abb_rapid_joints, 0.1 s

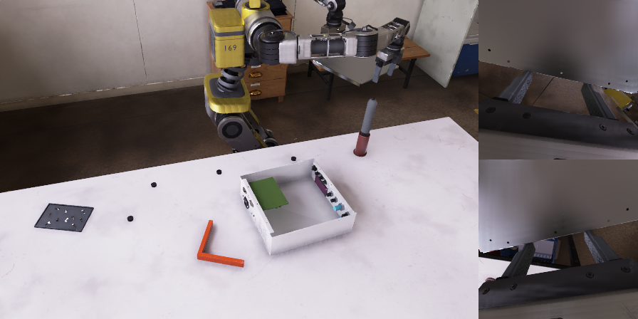R joints 95 15 -103 58 -76 82 -76, 561 -93 893, -4 6 -100, 89 46 -1, 84. L joints 98 44 -104 107 -86 77 0, 432 160 892, 2 -6 -100, -89 -46 0, 84. Torso joints 364. Base. Camera -290 -1446 1710, 14 75 -65, 98 -18 0
T_ROB_R: MoveAbsJ [94.6,15.0,-103.1,57.9,-76.0,81.6,-76.0], vmax, fine, tool0;
T_ROB_R: g_MoveTo 83.9;
T_ROB_L: MoveAbsJ [98.5,43.9,-103.8,107.2,-86.2,77.2,-0.4], vmax, fine, tool0;
T_ROB_L: g_MoveTo 84.0;
Set_torso [363.7];
Set_base [0.0,0.0,0.0];

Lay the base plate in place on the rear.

T_ROB_R: MoveAbsJ [95.3,15.7,-103.9,60.2,-73.7,80.3,-75.0], vmax, fine, tool0;
T_ROB_R: g_MoveTo 84.0;
T_ROB_L: MoveAbsJ [98.3,42.7,-102.9,106.6,-86.2,75.5,-0.1], vmax, fine, tool0;
Set_torso [365.0];
Set_base [-55.4,1.6,-3.4];
